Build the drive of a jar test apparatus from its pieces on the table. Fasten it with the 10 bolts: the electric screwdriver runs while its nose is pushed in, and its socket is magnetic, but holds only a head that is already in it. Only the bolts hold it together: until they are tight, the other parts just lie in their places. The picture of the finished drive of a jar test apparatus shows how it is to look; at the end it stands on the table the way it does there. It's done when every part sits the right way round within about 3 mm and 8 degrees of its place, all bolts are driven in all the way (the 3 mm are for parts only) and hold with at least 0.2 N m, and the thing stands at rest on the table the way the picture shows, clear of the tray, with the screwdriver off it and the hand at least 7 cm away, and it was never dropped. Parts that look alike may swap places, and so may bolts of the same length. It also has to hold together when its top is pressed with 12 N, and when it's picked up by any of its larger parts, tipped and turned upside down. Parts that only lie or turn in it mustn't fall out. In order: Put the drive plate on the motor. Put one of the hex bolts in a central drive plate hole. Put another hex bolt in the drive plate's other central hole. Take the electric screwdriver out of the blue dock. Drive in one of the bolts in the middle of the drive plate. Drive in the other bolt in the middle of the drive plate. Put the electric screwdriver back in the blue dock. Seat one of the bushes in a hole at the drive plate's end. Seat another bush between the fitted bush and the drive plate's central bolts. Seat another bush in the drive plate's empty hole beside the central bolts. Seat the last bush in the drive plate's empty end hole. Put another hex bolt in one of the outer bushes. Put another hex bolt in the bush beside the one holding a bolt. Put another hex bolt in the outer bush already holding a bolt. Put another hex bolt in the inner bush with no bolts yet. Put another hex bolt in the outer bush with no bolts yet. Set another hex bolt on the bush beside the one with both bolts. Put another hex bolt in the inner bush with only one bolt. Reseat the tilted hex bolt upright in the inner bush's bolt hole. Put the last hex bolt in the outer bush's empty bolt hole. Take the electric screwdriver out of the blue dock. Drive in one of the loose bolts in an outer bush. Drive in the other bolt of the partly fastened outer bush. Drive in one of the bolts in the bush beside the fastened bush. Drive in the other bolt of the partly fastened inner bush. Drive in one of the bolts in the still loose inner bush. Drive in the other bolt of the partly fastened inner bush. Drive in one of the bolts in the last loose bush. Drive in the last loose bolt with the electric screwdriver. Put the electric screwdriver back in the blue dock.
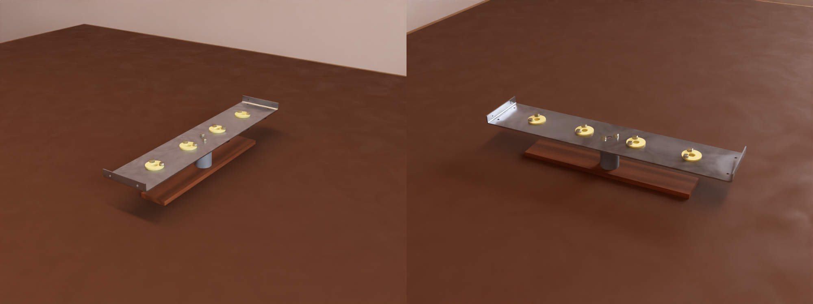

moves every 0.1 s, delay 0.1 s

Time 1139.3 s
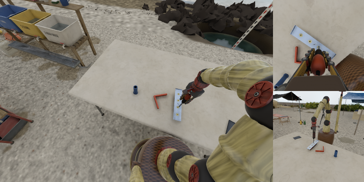C558 R591673341499600501539502408031e562535266

R500501499500505500500
R500500499500512500500
R500500499500517500500
R500499499500519500500
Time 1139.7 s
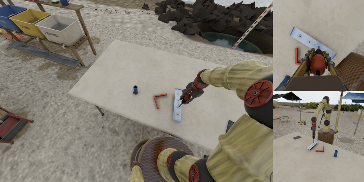C558 R591674341499600501532502405031e562535267

R500498499500519500500
R500499499499519500500
R500499499499514500500
hold
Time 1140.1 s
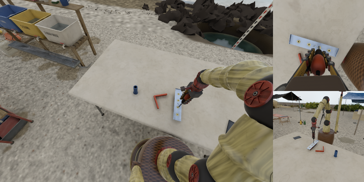C558 R591675341499600502504502400031e562535267

R500499498500501500500
hold
hold
hold
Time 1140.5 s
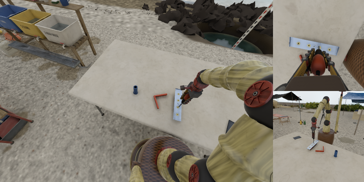C558 R591675341499600502498502400031e562535267

hold
R500500499
R501504498
R501506498
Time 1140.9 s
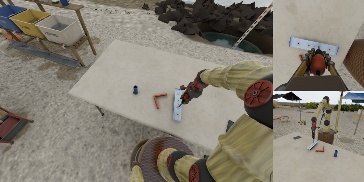C558 R591675342499600502498502400031e562535267

hold
R500503499
hold
R500504498
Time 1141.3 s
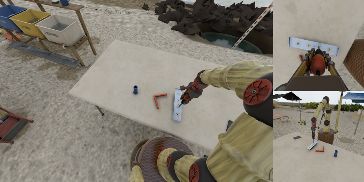C558 R591676342499600502498502400031e562535268

hold
hold
hold
R500504498
